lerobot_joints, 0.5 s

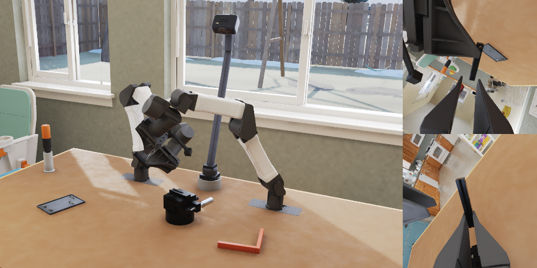R joints 69 -17 140 11 151 -100, 317 -110 194, 94 0 -34, -22 -77 -60, 10. L joints 42 32 45 70 46 -24, 336 -87 250, -17 -78 -60, 95 3 -31, 24. Camera 1555 667 728, -87 -40 -28, -42 91 2
{"right_j1.pos": 68.5, "right_j2.pos": -16.6, "right_j3.pos": 140.4, "right_j4.pos": 10.9, "right_j5.pos": 151.1, "right_j6.pos": -99.7, "right_grip.pos": 13, "left_j1.pos": 41.7, "left_j2.pos": 31.7, "left_j3.pos": 44.5, "left_j4.pos": 70.5, "left_j5.pos": 45.7, "left_j6.pos": -24.3, "left_grip.pos": 32}

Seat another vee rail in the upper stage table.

{"right_j1.pos": 70.3, "right_j2.pos": -17.2, "right_j3.pos": 140.9, "right_j4.pos": 9.9, "right_j5.pos": 152.2, "right_j6.pos": -100.5, "right_grip.pos": 0, "left_j1.pos": 41.8, "left_j2.pos": 32.7, "left_j3.pos": 43.2, "left_j4.pos": 71.2, "left_j5.pos": 45.6, "left_j6.pos": -24.7, "left_grip.pos": 32}
